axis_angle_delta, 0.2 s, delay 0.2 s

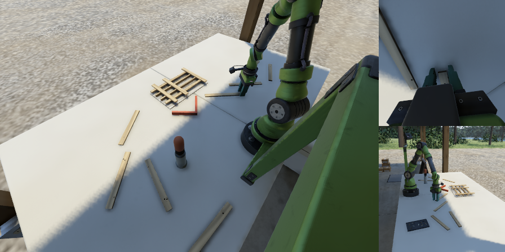R 224 -227 779, 0 -1 -100, -71 70 -1, 32. Camera 29 445 1297, 40 -44 -80, -74 -67 0

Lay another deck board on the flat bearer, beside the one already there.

position: 4.1 4.1 2.4; rotation: 0.33 0.36 0.87 0.5; gripper: 3.8
